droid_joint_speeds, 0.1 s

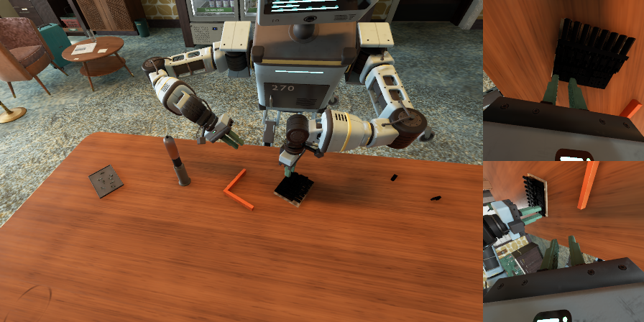R joints 95 77 -72 129 -67 55 40, 386 -201 118, 0 71 -71, 0 -71 -71, 20. L joints 109 15 -89 105 -102 91 151, 430 4 41, 0 -1 -100, 88 -47 0, 20. Torso joints 348. Base. Camera 994 -50 717, -65 -15 -74, -17 98 -5

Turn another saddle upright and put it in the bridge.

[0.00, -0.02, -0.01, -0.01, -0.02, 0.00, 0.01, 0.81, 0.14, 0.38, 0.17, 0.30, 0.20, 0.14, -0.03, 0.79, 0.003, 0.000, 0.000, 0.00]
